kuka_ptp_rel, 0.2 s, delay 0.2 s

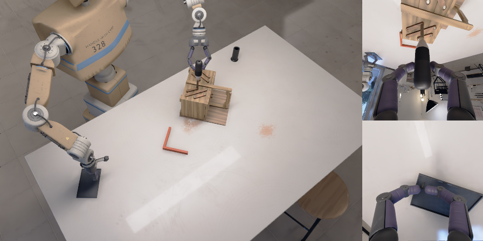R joints 71 62 -94 73 -70 4 145, 336 -490 776, -9 9 -99, 71 -69 -13, 8, tips 0 -12 130, 0 12 130. L joints 110 27 -98 78 -55 17 5, 553 114 1082, 33 -50 -80, 83 56 -1, 28, tips 0 22 145, 0 -23 146. Torso joints 508. Base. Camera 996 -780 2135, -28 47 -84, 85 52 0

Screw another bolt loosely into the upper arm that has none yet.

R: GRIP(8.1)
L: PTP_REL {A1 0.80, A2 -0.33, A3 0.11, A4 -0.78, A5 -0.66, A6 0.83, A7 -0.12}
L: GRIP(12.9)
